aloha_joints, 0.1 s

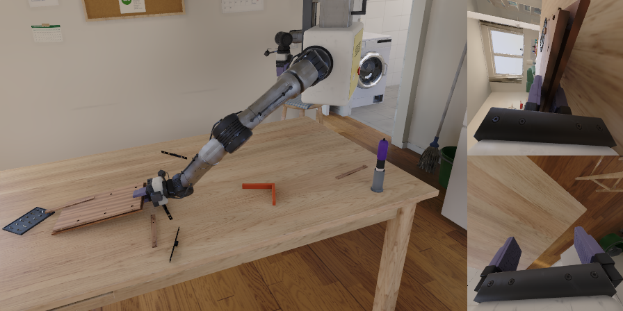R joints 147 88 -147 134 91 -89 45, 328 -400 309, 0 0 -100, 0 -100 0, 94. L joints 50 58 -98 67 145 52 -127, 573 613 60, 84 52 -17, -15 -9 -99, 15. Torso joints 539. Base. Camera -252 1504 763, 39 -82 -43, -91 -41 -4
[0.870, 1.018, -1.714, 1.162, 2.533, 0.915, -2.209, 0.16, 2.574, 1.543, -2.570, 2.344, 1.590, -1.556, 0.785, 1.00, 0.539, 0.000, 0.000, 0.000]

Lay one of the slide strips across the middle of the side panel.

[0.864, 1.029, -1.714, 1.191, 2.528, 0.941, -2.215, 0.01, 2.574, 1.545, -2.570, 2.344, 1.589, -1.557, 0.785, 1.00, 0.539, 0.000, 0.000, 0.000]
